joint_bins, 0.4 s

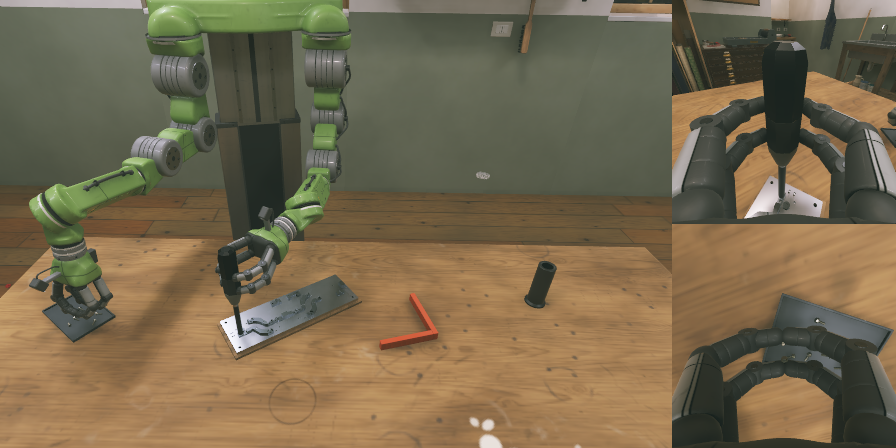R joints 28 -3 81 22 37 -115 131, 520 -441 42, 10 -7 -99, -52 -86 1, 0, tips 18 -7 130, 18 5 130, -18 7 131, -18 -7 131. L joints -20 -15 57 61 64 -37 46, 635 -114 176, 70 -70 -12, -71 -71 -1, 27, tips 18 21 146, 18 -22 146, -18 -22 145, -18 21 146. Torso joints 612. Base. Camera 1292 -64 717, -81 20 -55, 23 97 1

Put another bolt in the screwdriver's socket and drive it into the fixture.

118 117 135 134 137 119 89 0 128 128 128 128 128 128 128 128 128 128 128 128 128 128 127 128 129 128 127 25 128 128 128 128 128 128 128 128 128 128 128 128 128 128 128 128
